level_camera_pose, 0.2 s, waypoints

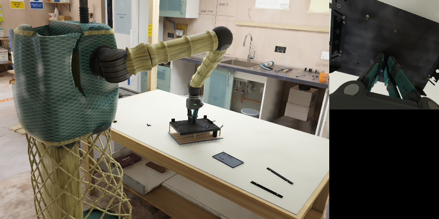R 210 705 1773, 1 100 -3, -93 0 -36, 13. Base. Camera 800, 1 34 94, 100 -4 0
R553676693501600497407500464013 B500500500

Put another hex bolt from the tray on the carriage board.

R553672692501600496407500463013
